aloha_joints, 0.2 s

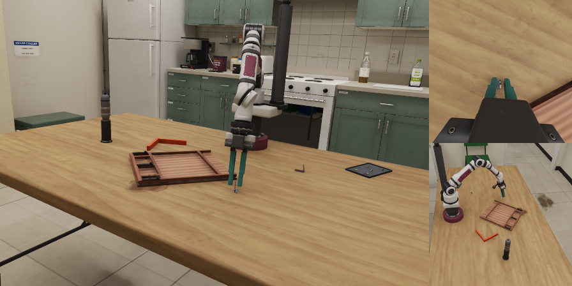R joints -24 52 85 -12 33 1, 488 212 34, 25 7 -97, 30 -95 0, 16. Camera 1334 661 406, -82 -51 -26, -54 84 5
[-0.422, 0.907, 1.475, -0.208, 0.581, 0.024, 0.20]

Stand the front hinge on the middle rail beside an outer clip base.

[-0.420, 0.916, 1.471, -0.202, 0.576, 0.011, 0.20]
